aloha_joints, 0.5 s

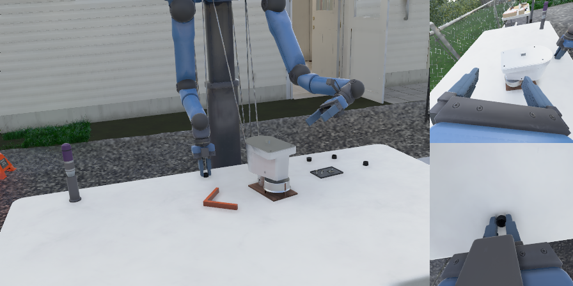R joints 2 -16 95 0 -68 0, 358 -224 778, 17 0 -99, -3 -100 0, 21. L joints 17 23 69 68 -91 69, 617 166 1030, 28 -88 -38, -92 -13 -37, 94. Torso joints 793. Base. Camera 2085 -599 1480, -92 23 -31, 26 96 -6
[0.296, 0.409, 1.203, 1.180, -1.581, 1.199, 1.00, 0.033, -0.283, 1.651, 0.002, -1.189, -0.007, 0.23, 0.793, 0.000, 0.000, 0.000]

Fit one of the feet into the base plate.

[0.296, 0.410, 1.201, 1.180, -1.581, 1.199, 1.00, 0.006, -0.286, 1.793, 0.000, -1.328, 0.004, 0.00, 0.793, 0.000, 0.000, 0.000]
